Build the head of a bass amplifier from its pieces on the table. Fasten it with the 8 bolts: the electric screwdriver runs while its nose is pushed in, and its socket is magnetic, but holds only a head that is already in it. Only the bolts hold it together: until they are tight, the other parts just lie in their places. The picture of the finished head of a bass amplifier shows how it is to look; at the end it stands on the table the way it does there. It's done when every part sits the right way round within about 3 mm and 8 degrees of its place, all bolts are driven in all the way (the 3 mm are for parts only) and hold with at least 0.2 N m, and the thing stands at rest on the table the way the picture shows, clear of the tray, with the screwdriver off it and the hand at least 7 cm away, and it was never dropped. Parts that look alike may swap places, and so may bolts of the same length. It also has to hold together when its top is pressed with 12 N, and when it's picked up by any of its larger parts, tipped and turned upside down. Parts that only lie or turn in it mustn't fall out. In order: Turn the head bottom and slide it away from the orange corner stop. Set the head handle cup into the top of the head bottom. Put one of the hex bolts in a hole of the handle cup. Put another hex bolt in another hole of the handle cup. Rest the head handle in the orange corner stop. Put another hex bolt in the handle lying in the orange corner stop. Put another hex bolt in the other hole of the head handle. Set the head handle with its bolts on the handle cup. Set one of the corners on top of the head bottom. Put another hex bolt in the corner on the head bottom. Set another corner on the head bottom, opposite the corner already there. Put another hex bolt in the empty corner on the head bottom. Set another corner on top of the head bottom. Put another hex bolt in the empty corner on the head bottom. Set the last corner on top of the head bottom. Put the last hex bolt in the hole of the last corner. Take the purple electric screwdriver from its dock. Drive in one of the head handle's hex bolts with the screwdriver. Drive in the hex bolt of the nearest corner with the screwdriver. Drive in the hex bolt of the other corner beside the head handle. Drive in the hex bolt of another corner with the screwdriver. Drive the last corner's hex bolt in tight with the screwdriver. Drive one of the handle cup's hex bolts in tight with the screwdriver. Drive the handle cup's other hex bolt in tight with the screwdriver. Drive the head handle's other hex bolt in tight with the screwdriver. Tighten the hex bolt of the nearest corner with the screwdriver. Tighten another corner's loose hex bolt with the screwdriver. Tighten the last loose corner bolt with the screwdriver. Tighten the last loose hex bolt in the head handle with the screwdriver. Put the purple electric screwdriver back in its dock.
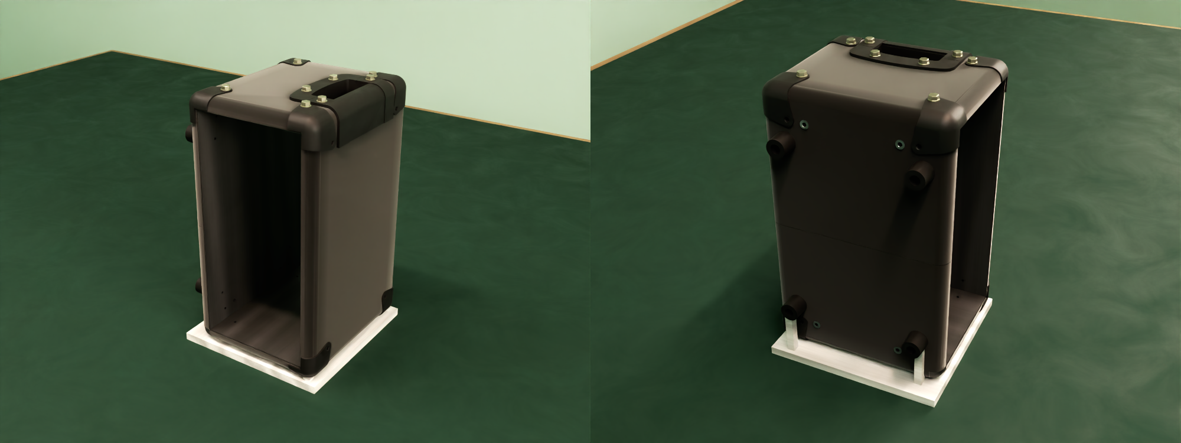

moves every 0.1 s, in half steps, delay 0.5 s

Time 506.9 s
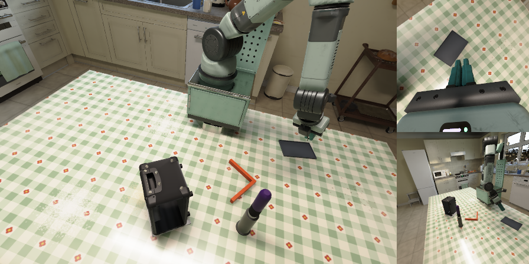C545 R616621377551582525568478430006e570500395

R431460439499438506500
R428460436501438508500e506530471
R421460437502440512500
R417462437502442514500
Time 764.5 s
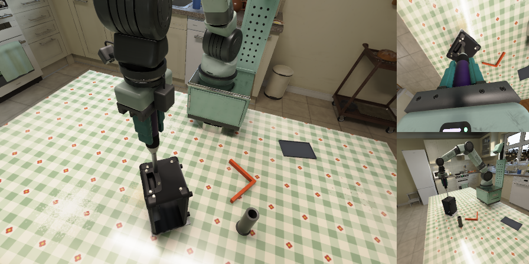C545 R485576323500600502541498591030e504493397

hold
hold
hold
hold
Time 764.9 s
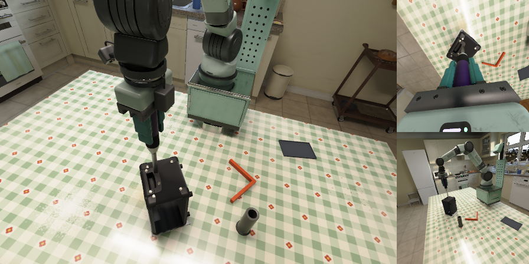C545 R485576323500600502541498591030e504493397

hold
hold
hold
hold
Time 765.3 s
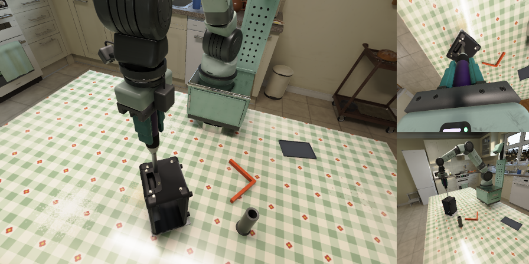C545 R485576323500600502541498591030e504493397

hold
hold
hold
R501504496
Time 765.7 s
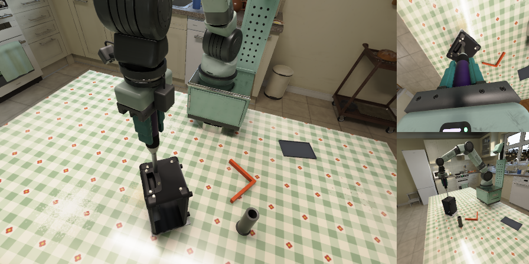C545 R485576323500600502541498591030e504493397

R502492496
R505480495494500501500
R509476495492500501500
R508478499
